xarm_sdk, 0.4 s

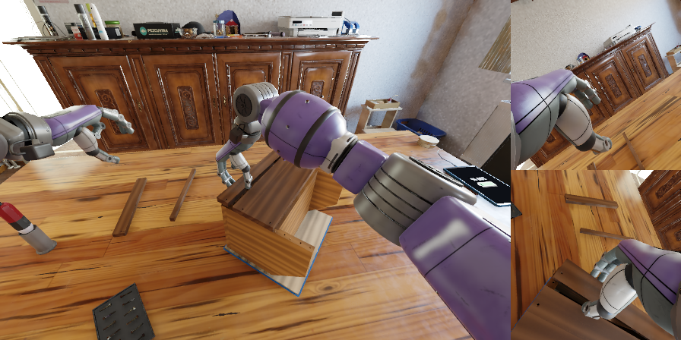R 572 93 217, -13 -25 -96, 43 86 -29, 43, tips 15 18 124, 23 76 125, 7 75 125, -10 40 66. L 538 351 340, 52 -13 -85, -85 0 -52, 59, tips 15 -10 124, 24 -84 125, 6 -84 125, -10 -40 66. Base. Head 6 37. Camera 174 9 564, 80 8 -60, 10 -100 0
right.set_servo_cartesian([572.0, 93.4, 217.0, -163.3, -0.3, 153.4])
right.set_gripper_position(381)
right.move_thumb(14.8, 17.7, 124.2)
right.move_index(23.3, 76.0, 125.4)
right.move_middle(6.7, 75.5, 125.4)
right.move_ring(-10.0, 40.3, 65.9)
left.set_servo_cartesian([538.4, 350.9, 340.1, -148.3, -6.3, -93.9])
left.set_gripper_position(523)
left.move_thumb(14.8, -9.7, 124.2)
left.move_index(23.9, -83.6, 125.5)
left.move_middle(6.4, -84.0, 125.2)
left.move_ring(-9.8, -40.1, 65.8)
base.move(0.0, 0.0, 0.0)
head.move(5.7, 37.0)

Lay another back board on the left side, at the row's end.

right.set_servo_cartesian([565.9, 80.3, 216.9, -163.4, -0.2, 153.2])
right.set_gripper_position(379)
right.move_thumb(14.9, 17.4, 124.2)
right.move_index(23.3, 75.8, 125.4)
right.move_middle(6.6, 74.7, 125.6)
right.move_ring(-10.0, 40.3, 66.0)
left.set_servo_cartesian([538.4, 350.4, 340.2, -148.3, -6.3, -93.9])
left.set_gripper_position(526)
left.move_thumb(15.1, -9.0, 124.6)
left.move_index(23.9, -84.0, 125.8)
left.move_middle(6.4, -84.1, 125.2)
left.move_ring(-9.8, -40.8, 65.8)
base.move(-0.1, -0.2, 0.0)
